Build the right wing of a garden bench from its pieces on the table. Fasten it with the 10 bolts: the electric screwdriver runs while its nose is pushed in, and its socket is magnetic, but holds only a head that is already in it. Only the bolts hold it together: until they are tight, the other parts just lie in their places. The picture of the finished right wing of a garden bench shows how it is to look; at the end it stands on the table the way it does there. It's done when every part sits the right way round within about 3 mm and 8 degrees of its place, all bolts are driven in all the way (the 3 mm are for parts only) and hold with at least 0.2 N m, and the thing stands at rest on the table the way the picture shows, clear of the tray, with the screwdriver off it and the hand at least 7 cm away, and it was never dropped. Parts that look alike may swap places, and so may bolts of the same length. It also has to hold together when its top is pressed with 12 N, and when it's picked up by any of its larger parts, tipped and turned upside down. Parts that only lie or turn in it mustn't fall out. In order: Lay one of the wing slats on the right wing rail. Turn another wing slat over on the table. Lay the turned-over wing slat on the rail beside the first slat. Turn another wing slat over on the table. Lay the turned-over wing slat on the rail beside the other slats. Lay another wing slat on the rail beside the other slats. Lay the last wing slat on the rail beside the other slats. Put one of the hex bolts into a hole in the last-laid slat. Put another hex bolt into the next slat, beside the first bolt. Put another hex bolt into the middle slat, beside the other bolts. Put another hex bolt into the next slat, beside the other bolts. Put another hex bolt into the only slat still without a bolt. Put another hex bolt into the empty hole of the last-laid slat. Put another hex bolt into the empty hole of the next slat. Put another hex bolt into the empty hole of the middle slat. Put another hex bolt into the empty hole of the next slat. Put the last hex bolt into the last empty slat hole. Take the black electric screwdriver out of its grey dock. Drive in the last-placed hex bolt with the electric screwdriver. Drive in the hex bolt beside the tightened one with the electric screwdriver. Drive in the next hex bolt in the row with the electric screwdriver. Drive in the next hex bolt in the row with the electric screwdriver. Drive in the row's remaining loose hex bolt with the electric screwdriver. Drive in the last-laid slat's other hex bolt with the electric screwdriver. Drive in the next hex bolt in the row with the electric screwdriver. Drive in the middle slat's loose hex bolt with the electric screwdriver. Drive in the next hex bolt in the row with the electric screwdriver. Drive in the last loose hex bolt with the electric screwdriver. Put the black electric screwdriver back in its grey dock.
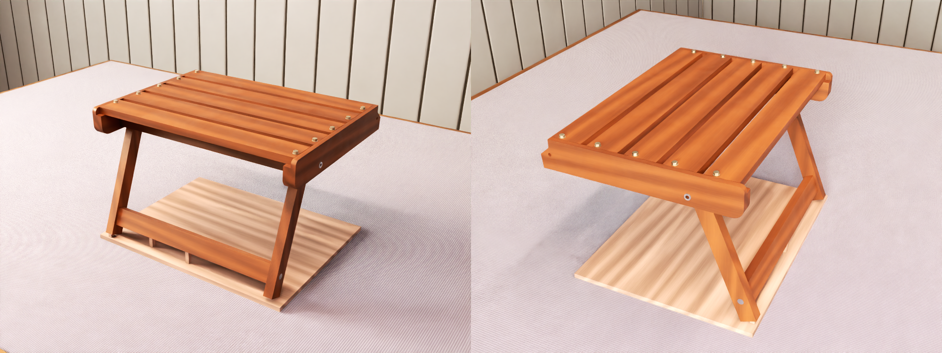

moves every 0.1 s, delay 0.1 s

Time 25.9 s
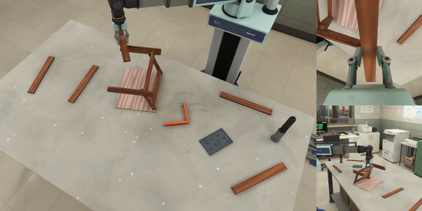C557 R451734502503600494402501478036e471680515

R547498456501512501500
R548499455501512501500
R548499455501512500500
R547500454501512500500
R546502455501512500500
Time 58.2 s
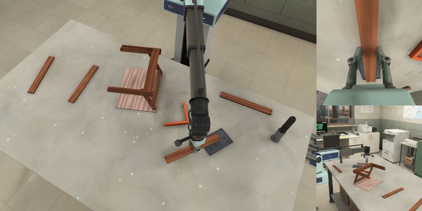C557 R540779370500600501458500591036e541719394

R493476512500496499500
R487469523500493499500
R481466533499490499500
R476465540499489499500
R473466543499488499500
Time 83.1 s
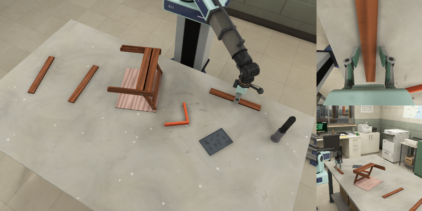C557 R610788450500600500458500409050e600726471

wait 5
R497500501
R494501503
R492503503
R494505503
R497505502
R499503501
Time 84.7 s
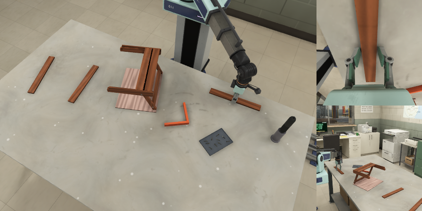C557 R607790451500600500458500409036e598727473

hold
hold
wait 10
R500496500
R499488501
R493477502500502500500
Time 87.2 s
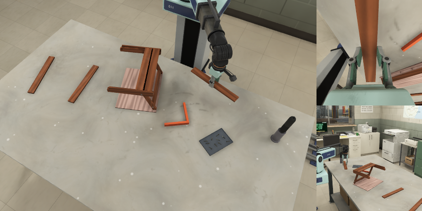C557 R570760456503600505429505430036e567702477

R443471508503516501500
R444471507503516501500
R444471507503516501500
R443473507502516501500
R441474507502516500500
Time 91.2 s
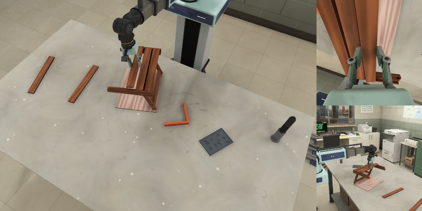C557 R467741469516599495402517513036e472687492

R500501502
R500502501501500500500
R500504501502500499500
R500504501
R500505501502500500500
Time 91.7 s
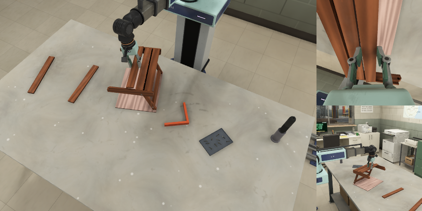C557 R467742469516599496402517513036e472687492

R500504500
hold
hold
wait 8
R500500500500500500514
hold
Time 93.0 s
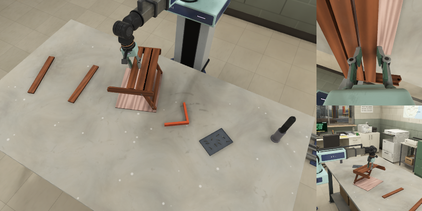C557 R467744469516599498402516513036e472689491

hold
hold
hold
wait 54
R500499501
R500492501
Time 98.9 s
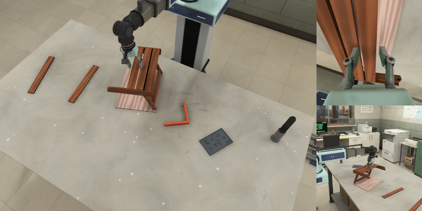C557 R467744469516599498402516513050e472689491

R499484502
R490477502500501500500
R477475502500502500500
R460480502501503500500
R447487504501503501500
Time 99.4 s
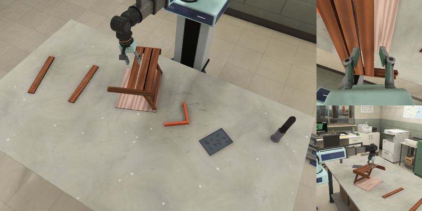C557 R463737470516599497402516514050e469683491

R440497506501504502500
R439504508501504502500
R441513509501505502500
R443520508501504503500
R445526508501504504500
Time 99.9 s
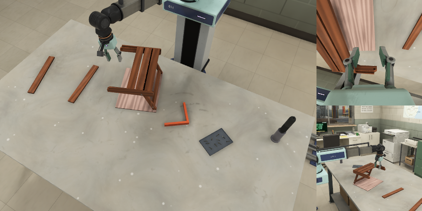C557 R438735473514599498403514520050e447681492

R447530507501504504500
R449534507501505504500
R451537506501504504500
R453540505501504504500
R454542504501504504500
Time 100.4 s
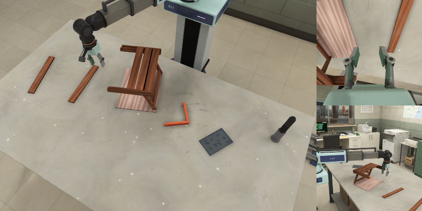C557 R414749476509600498404509527050e428693493

R455544505501504505500
R457545504501504505500
R460545503501503504500
R464544502501503503500
R473541503500502503500
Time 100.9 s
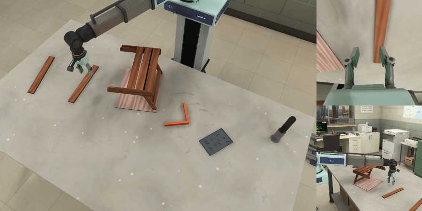C557 R394769478503600500406503533050e412710493

R481537504
R490529503500501502500
R496520501
R500511500
hold
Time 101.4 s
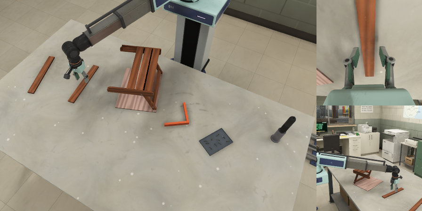C557 R386785479500600500407500535050e406724493

hold
hold
R500500500
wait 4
R500502500
R501506499
R501510499
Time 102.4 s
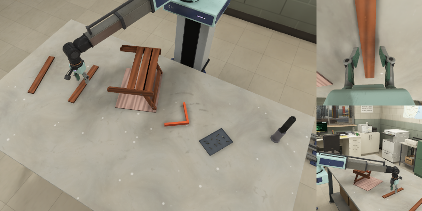C557 R386786479500600500407500536050e406725493

R502511499
R501510500
hold
hold
hold
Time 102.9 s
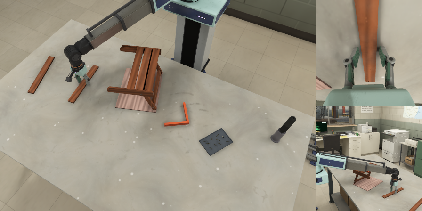C557 R386790478500600500407500536050e407728493

R500500500500500500475
hold
hold
hold
hold
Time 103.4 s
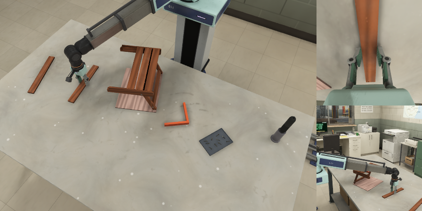C557 R386790478500600500407500536036e407728493

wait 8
R500497500
R500490500
R503478500
R510465500500499499500
R518455499500498498500
R527451498500496498500
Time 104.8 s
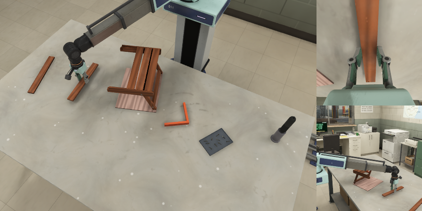C557 R387783478500600500406500535036e408722493

R534451496500495497500
R539452494500494497500
R541453493499494496500
R543455494499494496500
R544457495499495496500
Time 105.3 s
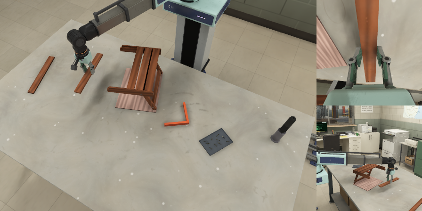C557 R403761476504600500404504528036e420703492

R546459494499495496500
R548461493499495496500
R550462493499495496500
R552464493499495497500
R555469493498496497500
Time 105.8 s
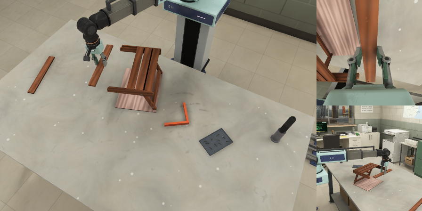C557 R424743474509600499402509520036e437687492

R556477494498496496500
R555486495497497496500
R551496496497497497500
R542508497497499497500
R530515498
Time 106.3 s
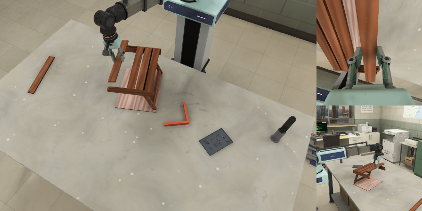C557 R448733471514599496402514513036e457679492

R515517499
R506513500
R501507500
hold
hold
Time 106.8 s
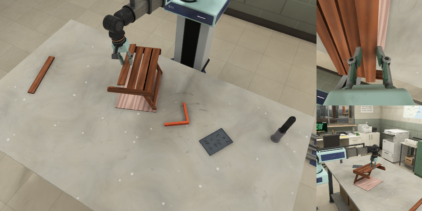C557 R456739471516599495402517513036e463685493

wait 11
R500501500
R500504499499499500500
R500506499
R500506499
R499504501500500501500
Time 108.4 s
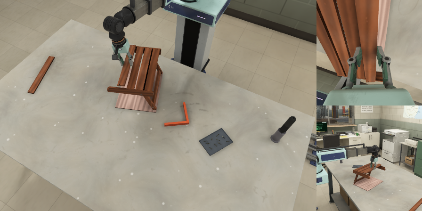C557 R456741471516599494402517512036e463686493

R499502502
R500501502501500500500
R500502501
R500503501502500500500
R500503501502500500500
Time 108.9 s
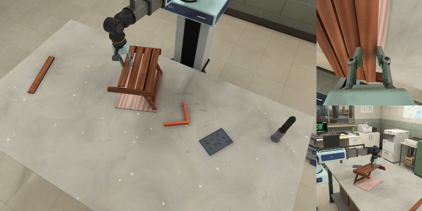C557 R456742471516599495402516512036e463687493

R500504500502500500500
R500505500
R500504500501500500500
hold
R500501500
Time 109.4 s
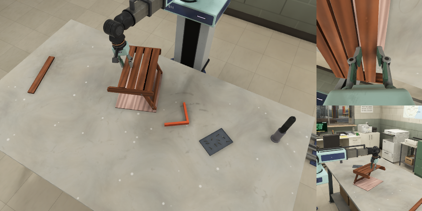C557 R456744471516599497402516513036e462688492

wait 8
R501500500500500500514
hold
hold
hold
hold
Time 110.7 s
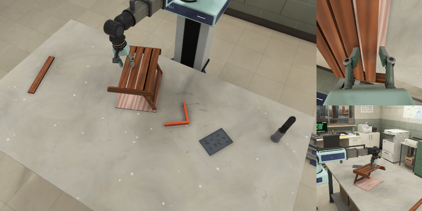C557 R456744471516599498402516513050e463689491

hold
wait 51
R500499500
R500493500
R499485501
R491480502
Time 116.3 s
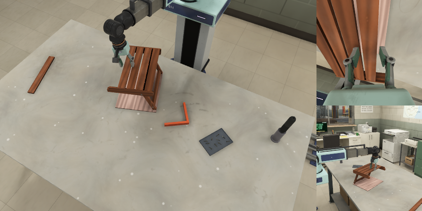C557 R456742471516599498402516513050e463688491

R480479504
R463487506500500501500
R450495509
R442504511501501502500
R440510512
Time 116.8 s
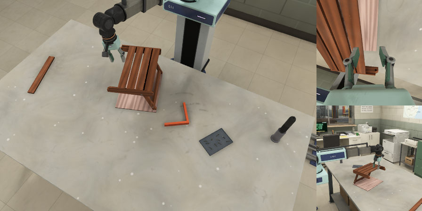C557 R442736473515599498402515513050e453682493

R440513512501501502500
R440514511
R440516511500501502500
R440518511
R440519512500500503500
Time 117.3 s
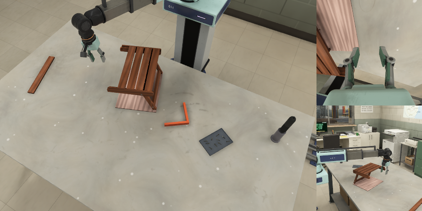C557 R415743478513599498402513515050e429686495

R441519512501500503500
R441520512501501503500
R441520511
R441520511500501502500
R442521511500500503500
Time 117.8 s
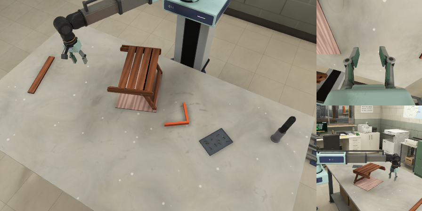C557 R388751483510600498402510516050e406694498

R442521510501500503500
R442522509501501503500
R441523509
R441524510500501502500
R441523511500500503500
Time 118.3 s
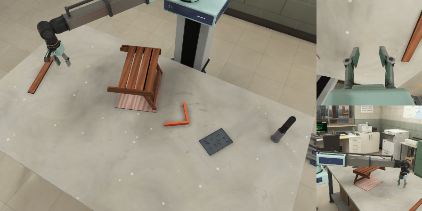C557 R361762488506600499402506517050e382703500

R443523511500500503500
R444524512501501503500
R445524512
R446525511500501502500
R448526510500501503500
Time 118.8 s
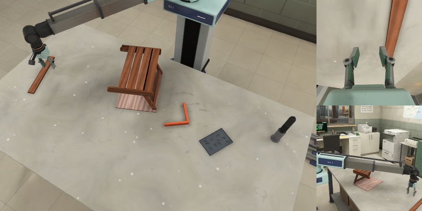C557 R335772493503600500402503518050e359712503

R457527507
R467527505
R480523504
R491518502
R497511500
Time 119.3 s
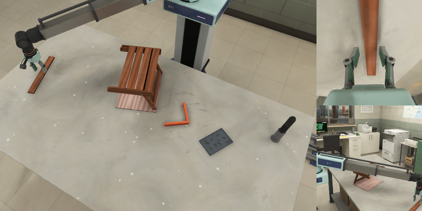C557 R319784496501600500402501519050e343723506

hold
R500501500
hold
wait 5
R500504500
R499509500
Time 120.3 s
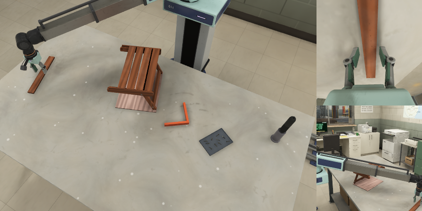C557 R319786496500600500402500519050e342725506

R499511500
R499511500
hold
hold
R500501500
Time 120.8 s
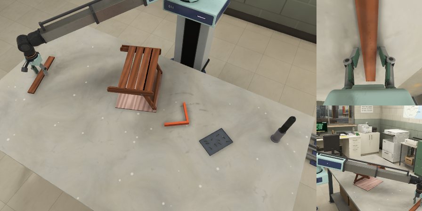C557 R319790496500600500402500519050e342729506

R500501500500500500475
hold
R500500500
hold
hold
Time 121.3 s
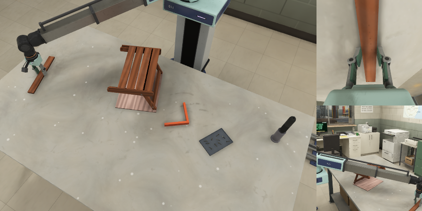C557 R319790496500600500402500519036e342729506

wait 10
R500495500
R500487500
R508477499
R520469496
R535467493500499499500
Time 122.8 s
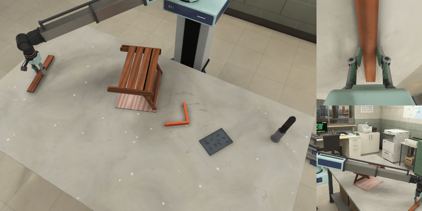C557 R319786496500600500402500519036e342726506

R546468490
R552472490499499498500
R555474490
R556475490499499497500
R556476490
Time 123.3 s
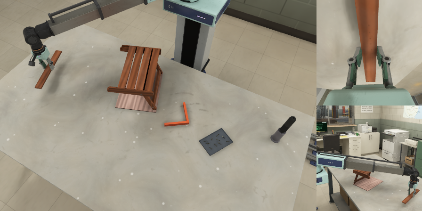C557 R339772492502600499402502517036e361713503

R556477489499499497500
R556478488
R556479489499500498500
R557480488499500498500
R557479489499499497500
